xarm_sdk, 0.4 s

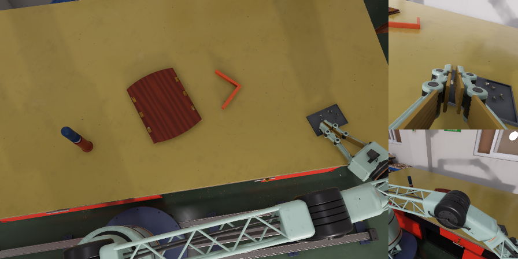R 413 -884 43, 84 46 -31, 48 -88 1, 6. Base. Camera 107 -308 1235, 30 -3 -95, -13 -99 -1
arm.set_servo_cartesian([413.4, -884.2, 42.6, 177.6, -72.2, 31.1])
arm.set_gripper_position(29)
base.move(0.0, 0.0, 0.0)

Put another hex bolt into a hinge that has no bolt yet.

arm.set_servo_cartesian([447.9, -809.2, 48.7, 169.7, -62.5, 45.2])
arm.set_gripper_position(0)
base.move(0.0, 0.1, 0.0)
